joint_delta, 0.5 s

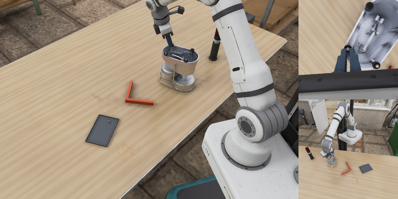R joints 75 39 87 -20 62 121, 138 -576 962, -32 3 -95, 10 100 0, 6. Torso joints 505. Base. Camera 508 372 1679, -19 -65 -74, -96 27 1

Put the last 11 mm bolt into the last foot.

R500501499502502498504 B500500500
